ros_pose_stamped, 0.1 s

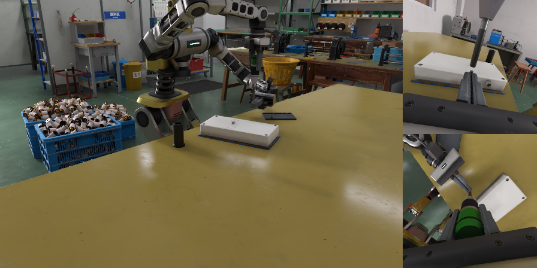R 421 -1 264, 0 0 -100, 87 -49 0, 37. L 420 9 94, 0 -100 -7, -100 0 0, 2. Base. Camera 976 -1280 490, -51 78 -36, 84 54 0
right_pose: {position: {x: 0.4206, y: -0.0011, z: 0.2645}, orientation: {x: -0.864, y: -0.503, z: -0.001, w: 0.000}}
right_gripper: {position: 0.0365}
left_pose: {position: {x: 0.4199, y: 0.0091, z: 0.0942}, orientation: {x: 0.516, y: -0.517, z: 0.481, w: 0.484}}
left_gripper: {position: 0.0017}
base: {forward: 0.0000, left: 0.0000, turn_left: 0.000}

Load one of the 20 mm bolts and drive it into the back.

right_pose: {position: {x: 0.4206, y: -0.0003, z: 0.2618}, orientation: {x: -0.865, y: -0.502, z: -0.002, w: 0.000}}
right_gripper: {position: 0.0265}
left_pose: {position: {x: 0.4195, y: 0.0093, z: 0.0942}, orientation: {x: 0.516, y: -0.517, z: 0.481, w: 0.484}}
left_gripper: {position: 0.0000}
